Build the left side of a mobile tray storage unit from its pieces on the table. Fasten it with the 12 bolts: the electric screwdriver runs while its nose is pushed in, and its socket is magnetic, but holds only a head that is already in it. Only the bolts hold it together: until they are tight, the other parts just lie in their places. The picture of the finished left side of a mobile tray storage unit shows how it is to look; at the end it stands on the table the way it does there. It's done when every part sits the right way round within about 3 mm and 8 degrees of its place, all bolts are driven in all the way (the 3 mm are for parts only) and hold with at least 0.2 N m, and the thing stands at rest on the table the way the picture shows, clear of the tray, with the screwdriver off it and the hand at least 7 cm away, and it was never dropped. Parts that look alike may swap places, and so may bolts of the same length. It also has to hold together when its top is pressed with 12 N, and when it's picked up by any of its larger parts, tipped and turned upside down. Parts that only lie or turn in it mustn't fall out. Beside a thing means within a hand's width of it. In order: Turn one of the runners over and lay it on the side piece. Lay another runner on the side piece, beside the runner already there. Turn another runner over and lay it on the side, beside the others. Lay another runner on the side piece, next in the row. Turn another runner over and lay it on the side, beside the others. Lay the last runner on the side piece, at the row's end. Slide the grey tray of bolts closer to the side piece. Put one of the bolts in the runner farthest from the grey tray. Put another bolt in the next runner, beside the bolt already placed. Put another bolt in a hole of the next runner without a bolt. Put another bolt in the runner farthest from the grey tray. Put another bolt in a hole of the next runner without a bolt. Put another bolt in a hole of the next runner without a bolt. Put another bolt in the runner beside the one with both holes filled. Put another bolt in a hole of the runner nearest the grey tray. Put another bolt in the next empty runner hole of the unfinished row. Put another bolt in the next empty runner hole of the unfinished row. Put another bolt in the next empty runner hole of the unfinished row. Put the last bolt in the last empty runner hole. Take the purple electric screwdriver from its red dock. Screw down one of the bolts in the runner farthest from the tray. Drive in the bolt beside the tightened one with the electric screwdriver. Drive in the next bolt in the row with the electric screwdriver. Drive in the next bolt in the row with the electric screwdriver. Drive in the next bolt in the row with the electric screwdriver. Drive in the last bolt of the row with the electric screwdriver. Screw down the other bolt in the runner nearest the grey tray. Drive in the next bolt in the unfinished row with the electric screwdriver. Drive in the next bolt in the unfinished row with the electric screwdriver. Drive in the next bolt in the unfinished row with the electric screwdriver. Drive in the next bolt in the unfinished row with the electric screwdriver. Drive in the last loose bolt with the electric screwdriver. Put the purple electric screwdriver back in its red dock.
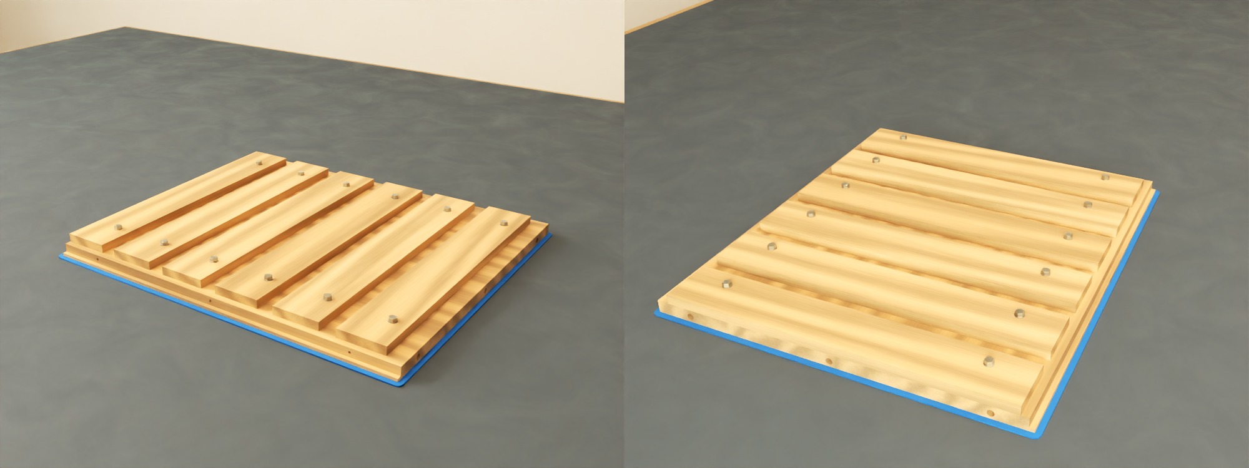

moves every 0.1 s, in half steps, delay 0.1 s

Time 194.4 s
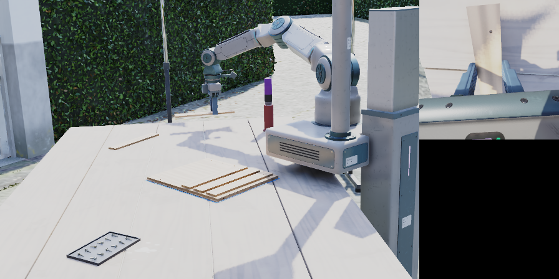C514 R495626847500600501518501402037e565543800

R473496391498488500500
R471494392500488500500
R473494389500488500500
R475494391498488500500e491466482
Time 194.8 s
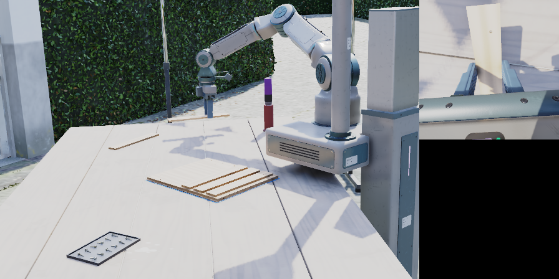C514 R489625825500600501526501404037e566532796

R477494392498488500500
R479496392498488499500
R483498389500488500500
R489502387500488500500e482474476
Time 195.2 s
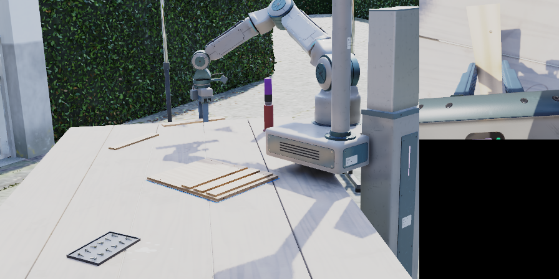C514 R485624803500600500534500406037e563525792

R493502390500488500500
R494504392498488500500
R496502392498486500500
R497500389498486500500
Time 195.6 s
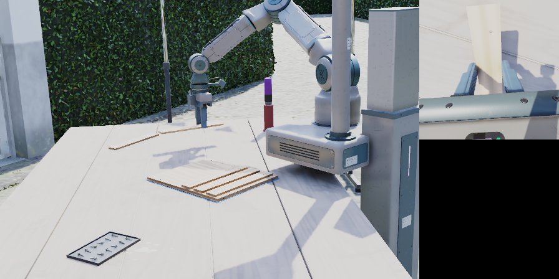C514 R484625781500600501542501409037e559519786

R499500389500488500500e470480470
R501502386500488498500
R505502386500488498500
R507500385498488500500
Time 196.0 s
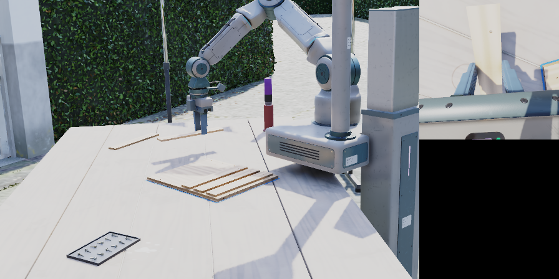C514 R484625758500600500550500413037e553515780

R509500387500488500500e468484461
R510500390500488500500
R510498390500488500500
R511496388498488500500
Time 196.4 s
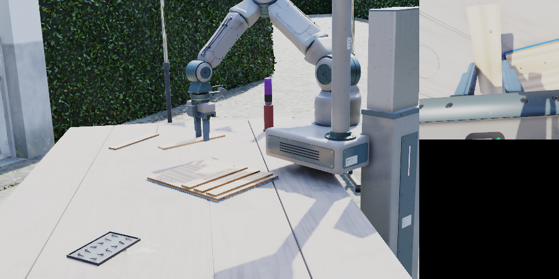C514 R486625733500600501558501418037e544511769

R513498387498488500500e460494454
R512502390500488500500
R518504390500488500500
R525508393500488500500
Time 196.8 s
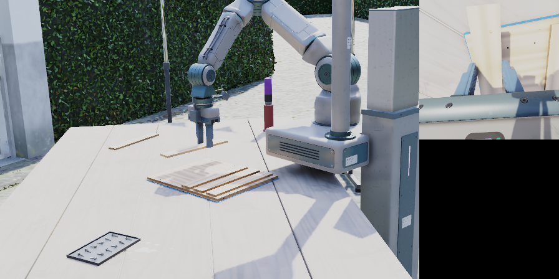C514 R488626710500600501564501423037e535509758

R527518403498488500500e461508450
R521528419498490500500
R514536447
R508536473
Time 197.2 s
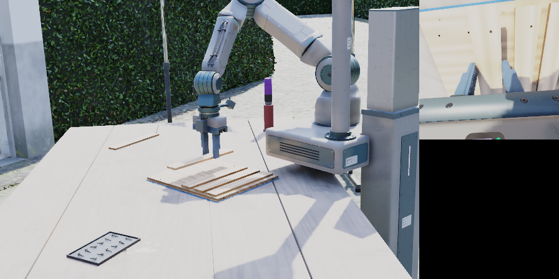C514 R493630695500600500569500428037e529511750

R504526491500498500500
hold
hold
hold
